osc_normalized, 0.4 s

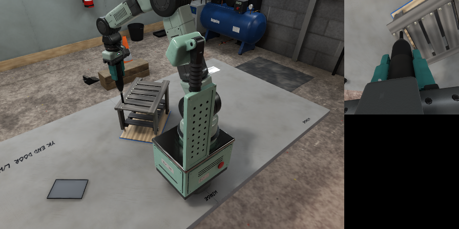R 415 81 1131, 0 0 -100, 34 -94 0, 37. Camera -491 473 1644, 63 -48 -61, -62 -79 -2

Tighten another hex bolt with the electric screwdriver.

[-0.001, -0.003, -0.030, 0.000, 0.000, 0.000, 0.42]
